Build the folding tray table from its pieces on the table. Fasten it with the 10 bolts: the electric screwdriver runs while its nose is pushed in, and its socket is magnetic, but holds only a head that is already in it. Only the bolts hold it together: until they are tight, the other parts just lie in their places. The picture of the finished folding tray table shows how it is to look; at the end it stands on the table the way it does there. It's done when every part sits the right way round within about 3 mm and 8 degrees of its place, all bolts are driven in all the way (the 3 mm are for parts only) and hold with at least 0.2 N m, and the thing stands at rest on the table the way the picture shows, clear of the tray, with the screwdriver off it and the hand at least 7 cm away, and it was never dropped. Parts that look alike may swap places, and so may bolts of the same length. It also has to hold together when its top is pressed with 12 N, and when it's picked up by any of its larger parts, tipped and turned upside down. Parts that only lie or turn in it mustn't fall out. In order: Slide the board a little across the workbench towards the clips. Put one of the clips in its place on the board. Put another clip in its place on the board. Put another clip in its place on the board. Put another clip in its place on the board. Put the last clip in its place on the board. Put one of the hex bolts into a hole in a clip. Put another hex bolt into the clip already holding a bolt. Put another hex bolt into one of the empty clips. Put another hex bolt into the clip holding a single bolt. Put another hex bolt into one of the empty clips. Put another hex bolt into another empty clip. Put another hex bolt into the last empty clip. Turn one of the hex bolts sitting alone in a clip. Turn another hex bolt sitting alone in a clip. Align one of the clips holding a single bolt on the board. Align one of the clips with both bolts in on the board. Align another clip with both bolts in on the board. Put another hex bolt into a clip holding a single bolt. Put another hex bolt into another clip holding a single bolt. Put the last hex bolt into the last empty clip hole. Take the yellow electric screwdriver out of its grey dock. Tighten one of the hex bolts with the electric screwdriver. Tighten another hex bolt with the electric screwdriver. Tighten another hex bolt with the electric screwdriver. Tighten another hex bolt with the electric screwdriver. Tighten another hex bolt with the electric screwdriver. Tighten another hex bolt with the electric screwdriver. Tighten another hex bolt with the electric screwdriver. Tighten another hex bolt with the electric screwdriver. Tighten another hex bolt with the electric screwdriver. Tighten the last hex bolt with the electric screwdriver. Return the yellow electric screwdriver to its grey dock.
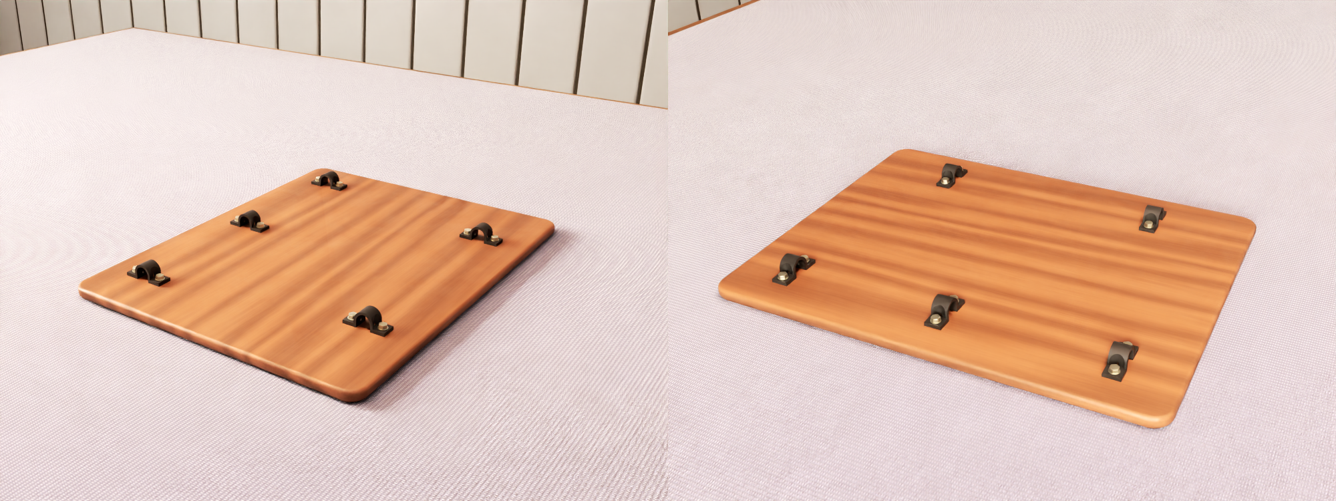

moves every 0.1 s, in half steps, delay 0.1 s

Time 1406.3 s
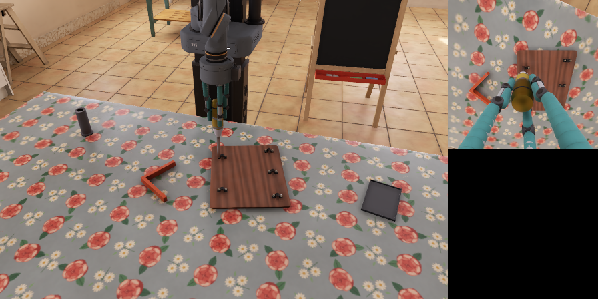C537 R494650489500600498573501568040e492530527

hold
hold
hold
hold
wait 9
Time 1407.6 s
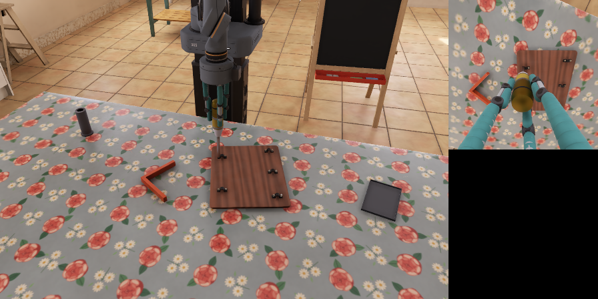C537 R494650489500600498573501568040e492530527

hold
hold
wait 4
R501506498
hold
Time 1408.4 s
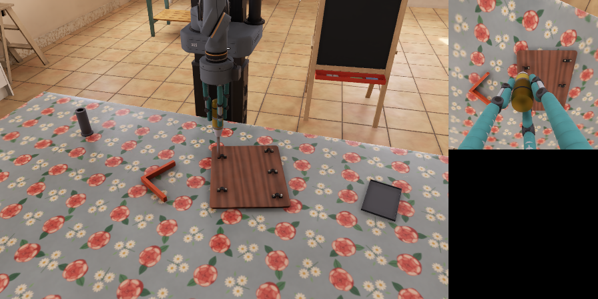C537 R494650489500600498573501568040e492530527

hold
hold
hold
R500506500
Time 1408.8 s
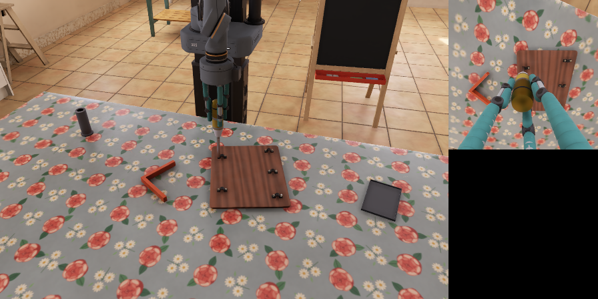C537 R494650489500600498573501568040e492530527

hold
hold
hold
hold
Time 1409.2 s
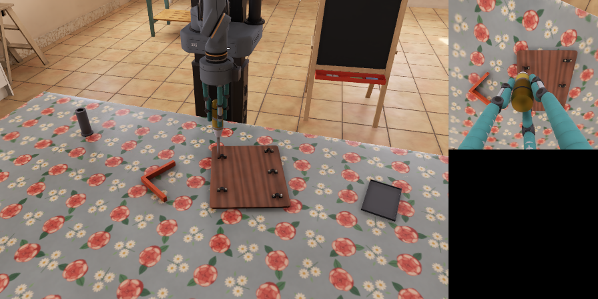C537 R494650489500600498573501568040e492530527

hold
hold
R501506498
hold
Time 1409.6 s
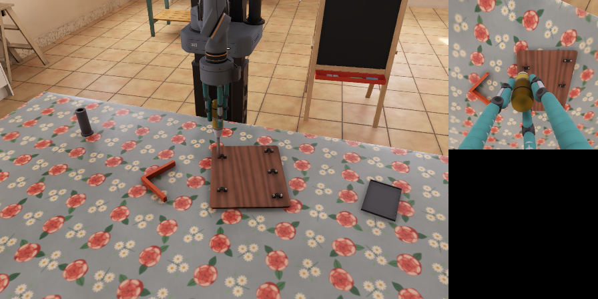C537 R494651489500600498573501568040e492530527

hold
hold
R500506500
hold
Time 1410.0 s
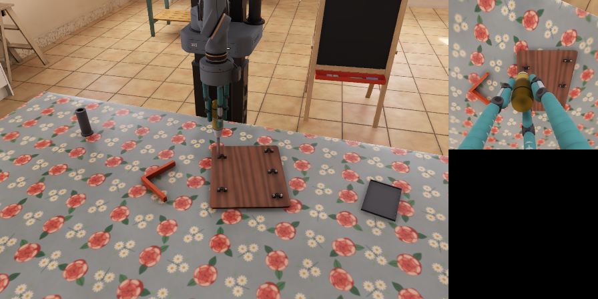C537 R494651489500600498573501568040e492530526

hold
hold
hold
hold
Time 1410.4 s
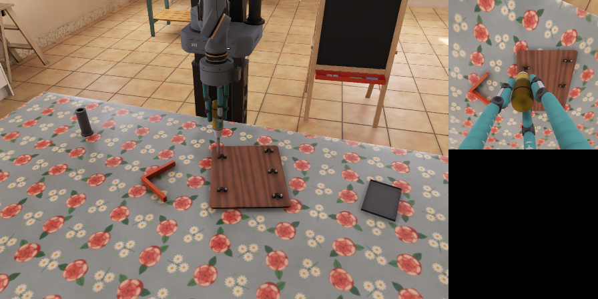C537 R494651489500600498573501568040e492530526

hold
R501506498
hold
R499506497498502499490
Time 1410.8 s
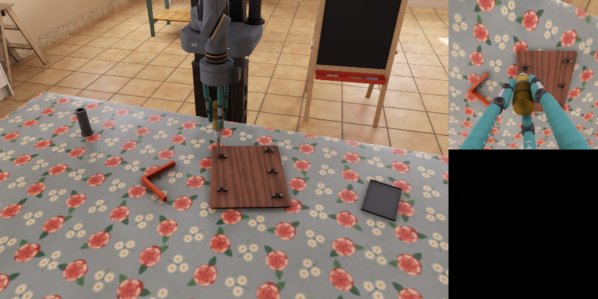C537 R494651489500600499573501569036e492531526

R498504499498502499490
R501506498500502500463
R501504498
hold
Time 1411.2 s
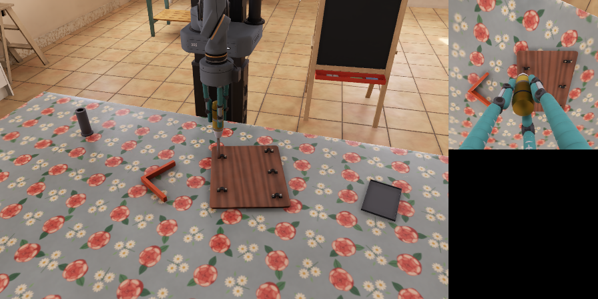C537 R494651489500600499573501569036e492531526

hold
hold
R501504498
hold
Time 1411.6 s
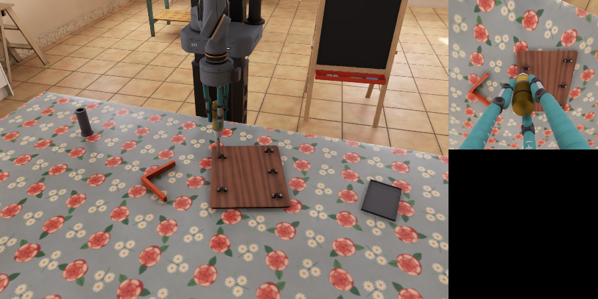C537 R494651489500600498573501568036e492531526

hold
hold
hold
hold
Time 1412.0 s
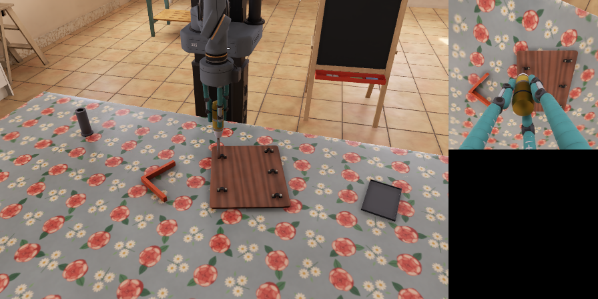C537 R494651489500600498573501568036e492531526

Re477502495
hold
hold
R500504500499500497500
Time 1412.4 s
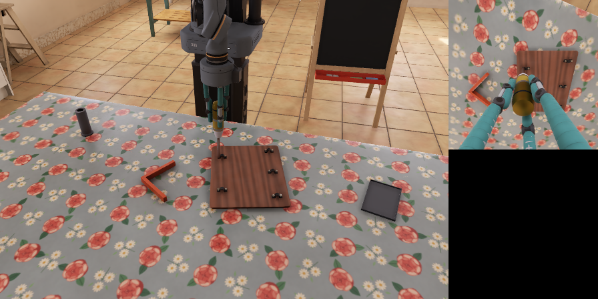C537 R494651489501600499574501568036e489531526

R503504499
hold
hold
hold
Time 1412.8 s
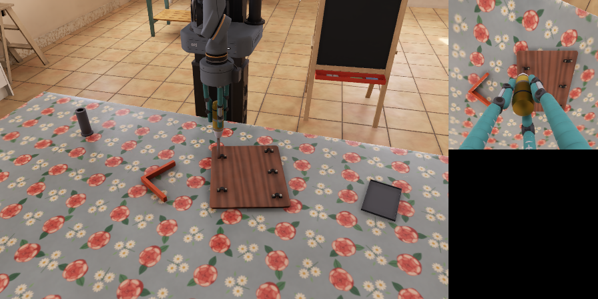C537 R494651489500600499573501568036e489531526

hold
hold
hold
hold
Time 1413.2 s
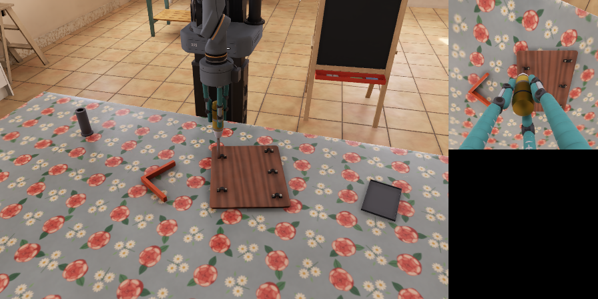C537 R494651489500600499573501568036e489531526

hold
hold
hold
hold
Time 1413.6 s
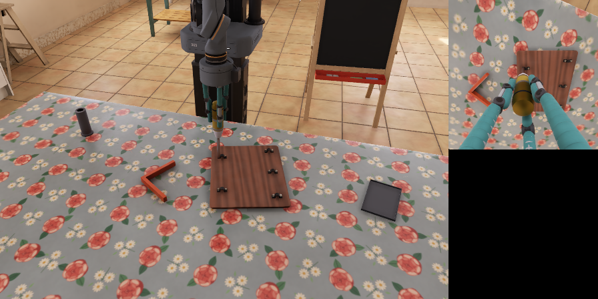C537 R494651489500600499573501568036e489531526

hold
hold
hold
hold
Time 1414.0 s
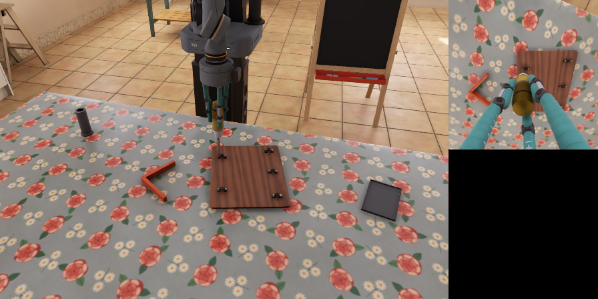C537 R494651489500600499573501568036e489531526

hold
hold
hold
hold
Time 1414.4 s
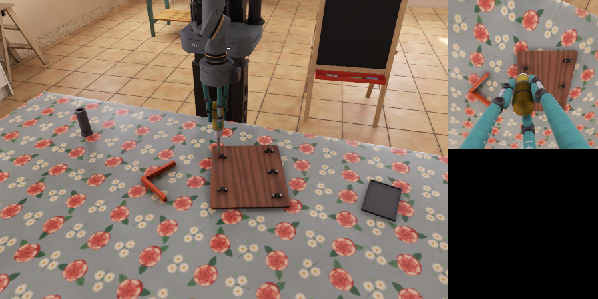C537 R494651489500600499573501568036e489531526

hold
hold
hold
hold
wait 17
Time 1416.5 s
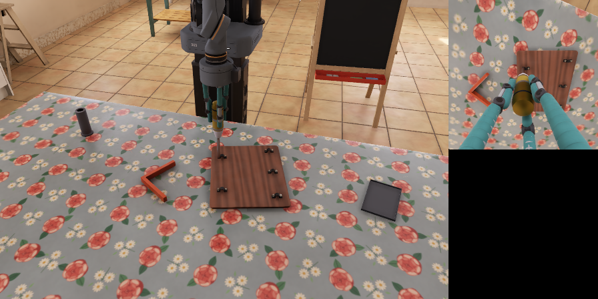C537 R494651489500600498573501568036e489531526

hold
hold
hold
hold
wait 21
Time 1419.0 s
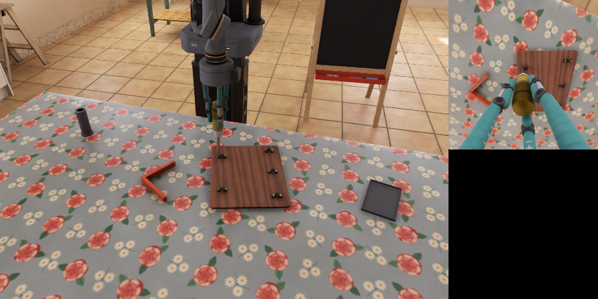C537 R494651489500600498573501568036e489531526

hold
hold
hold
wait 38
R493500496501500496500
